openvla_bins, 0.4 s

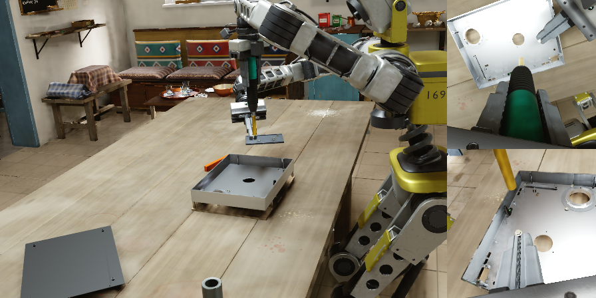R 91 -43 1522, 12 81 -58, -99 11 -5, 2. L 80 -193 1397, 8 94 34, 80 -26 54, 31. Base. Camera 647, -7 -94 -34

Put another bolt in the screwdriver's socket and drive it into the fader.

128 128 128 128 128 128 0 128 114 162 128 128 128 0 128 128 128
